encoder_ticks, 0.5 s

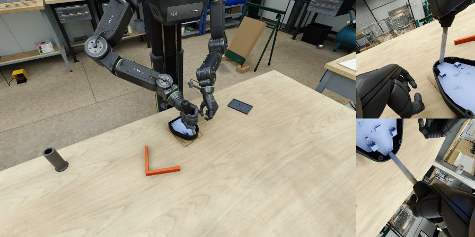R joints 29 51 -59 98 -19 -30 -6, 593 -254 148, 84 -44 -33, 40 90 -18, 0, tips 31 55 85, 16 29 61, 5 28 62, -7 25 60, -20 27 58. L joints 19 -2 -51 78 -10 -57 68, 486 -108 44, 3 -34 -94, -100 -8 0, 5, tips 14 -27 91, 15 -51 92, 6 -37 62, -9 -34 56, -18 -33 50. Torso joints 805. Base. Camera 947 -495 617, -63 34 -70, 49 87 -1
2380,2623,1376,3164,1827,1711,1982,0,31,55,85,16,29,61,5,28,62,-7,25,60,-20,27,58,2269,2026,1469,2941,1939,1398,2819,5,14,-27,91,15,-51,92,6,-37,62,-9,-34,56,-18,-33,50,805,0,0,2048

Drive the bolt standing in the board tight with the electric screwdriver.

2357,2634,1411,3125,1757,1889,1998,0,28,62,81,17,39,44,4,35,41,-9,36,38,-19,32,38,2269,2026,1469,2941,1939,1398,2819,5,15,-27,90,15,-51,91,6,-37,62,-9,-34,55,-18,-33,49,805,0,0,2048
